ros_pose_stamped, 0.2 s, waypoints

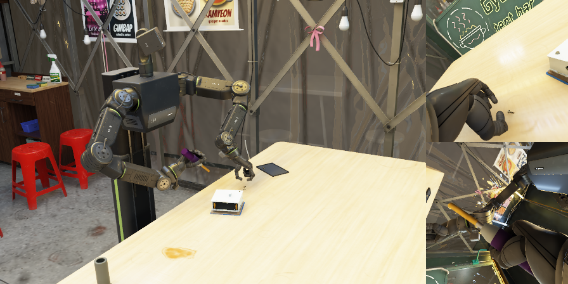R 402 -80 180, 87 48 7, -42 68 60, 0, tips 13 37 101, 18 41 104, 5 37 101, -10 40 102, -23 39 90. L 506 76 39, 2 -12 -99, -95 -32 2, 9, tips 15 -24 91, 14 -55 92, 6 -36 63, -8 -34 55, -18 -32 50. Base. Camera 1445 -1531 837, -54 78 -31, 83 55 -5
right_pose: {position: {x: 0.4015, y: -0.0800, z: 0.1797}, orientation: {x: 0.047, y: 0.681, z: 0.395, w: 0.615}}
right_gripper: {position: 0.0000}
right_thumb: {thumb_x: 0.0130, thumb_y: 0.0374, thumb_z: 0.1013}
right_index: {index_x: 0.0179, index_y: 0.0410, index_z: 0.1037}
right_middle: {middle_x: 0.0046, middle_y: 0.0374, middle_z: 0.1007}
right_ring: {ring_x: -0.0105, ring_y: 0.0398, ring_z: 0.1021}
right_little: {little_x: -0.0227, little_y: 0.0385, little_z: 0.0900}
left_pose: {position: {x: 0.5056, y: 0.0762, z: 0.0391}, orientation: {x: 0.811, y: -0.581, z: 0.045, w: 0.042}}
left_gripper: {position: 0.0088}
left_thumb: {thumb_x: 0.0147, thumb_y: -0.0242, thumb_z: 0.0908}
left_index: {index_x: 0.0144, index_y: -0.0550, index_z: 0.0919}
left_middle: {middle_x: 0.0056, middle_y: -0.0363, middle_z: 0.0625}
left_ring: {ring_x: -0.0080, ring_y: -0.0339, ring_z: 0.0554}
left_little: {little_x: -0.0180, little_y: -0.0325, little_z: 0.0499}
base: {forward: 0.0000, left: 0.0000, turn_left: 0.000}

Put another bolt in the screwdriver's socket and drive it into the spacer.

right_pose: {position: {x: 0.3904, y: -0.0929, z: 0.1625}, orientation: {x: 0.046, y: 0.682, z: 0.395, w: 0.613}}
right_gripper: {position: 0.0005}
right_thumb: {thumb_x: 0.0170, thumb_y: 0.0623, thumb_z: 0.0874}
right_index: {index_x: 0.0149, index_y: 0.0171, index_z: 0.0878}
right_middle: {middle_x: 0.0041, middle_y: 0.0355, middle_z: 0.0997}
right_little: {little_x: -0.0240, little_y: 0.0368, little_z: 0.0895}
left_pose: {position: {x: 0.5070, y: 0.0668, z: 0.0378}, orientation: {x: 0.825, y: -0.565, z: 0.004, w: 0.001}}
left_thumb: {thumb_x: 0.0145, thumb_y: -0.0237, thumb_z: 0.0911}
left_index: {index_x: 0.0141, index_y: -0.0549, index_z: 0.0918}
left_middle: {middle_x: 0.0056, middle_y: -0.0363, middle_z: 0.0627}
left_ring: {ring_x: -0.0080, ring_y: -0.0339, ring_z: 0.0555}
